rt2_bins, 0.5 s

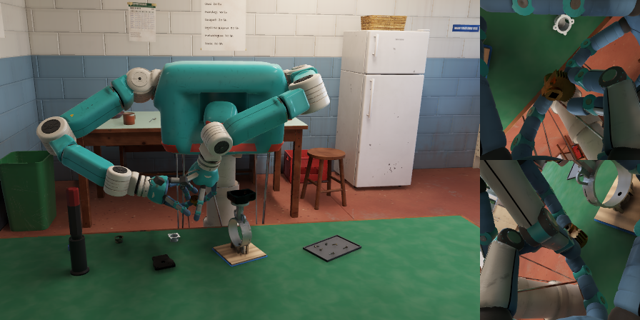R 342 -102 150, -7 96 -26, -16 -26 -95, 22, tips 0 -18 123, 96 0 109, 0 17 123, -96 0 109. L 356 -91 150, -36 -28 -89, 14 -96 24, 26, tips 0 20 123, 82 0 118, 0 -20 123, -89 0 115. Base. Camera 1522 -62 587, -96 8 -27, 8 100 1

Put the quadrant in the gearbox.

0 132 93 141 109 117 144 211 128 128 128 128 128 128 128 128 128 128 128 128 132 139 154 126 118 67 232 128 128 128 128 128 128 128 128 128 128 128 128 128 128 128
